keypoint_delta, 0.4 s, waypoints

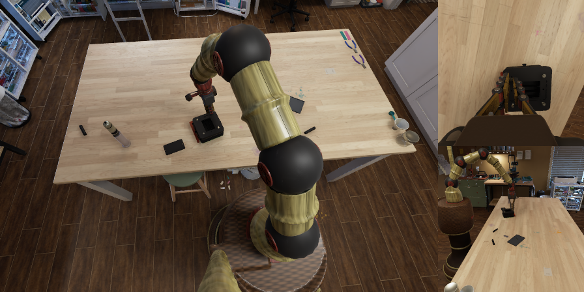R -41 857 592, 11 99 4, 38 0 -92, 8. Base. Camera 965, 0 91 42, 100 0 0

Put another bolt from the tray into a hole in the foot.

R499503499503500497500500505
